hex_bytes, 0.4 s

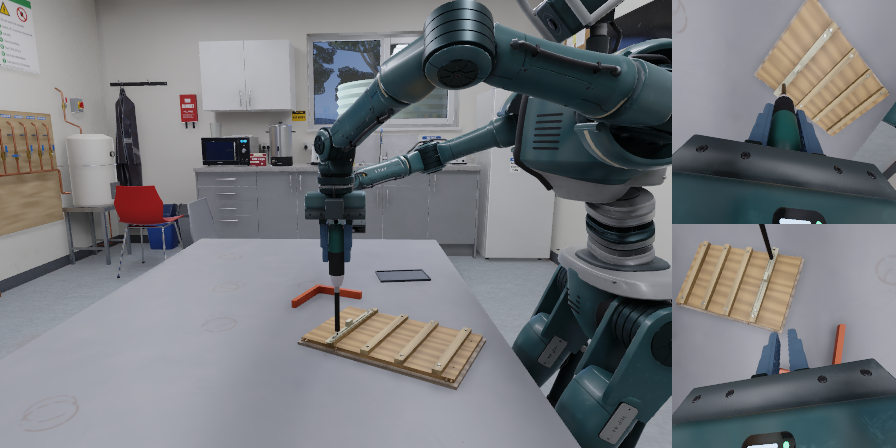R 12 278 1024, -5 79 -62, -100 0 8, 13. L -1 217 807, 0 100 0, 100 0 -8, 30. Base. Camera 404, 0 19 98, 100 1 0

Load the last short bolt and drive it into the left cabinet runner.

800800800800800800E2D7EF7F480C800800800FFF800800800
